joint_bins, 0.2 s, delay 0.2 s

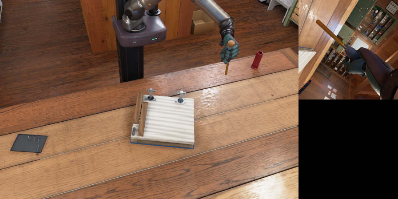R joints -38 48 26 89 77 -86 -140, 534 305 296, 51 -84 -16, 83 53 -14, 0, tips 35 63 103, 20 37 69, 5 35 70, -8 28 69, -21 27 69. Torso joints 703. Base. Camera 1362 -338 1087, -64 21 -74, 31 95 1

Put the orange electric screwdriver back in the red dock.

119 130 131 121 117 140 122 0 128 128 128 128 128 128 128 128 128 128 128 128 128 128 128 128 128 128 128
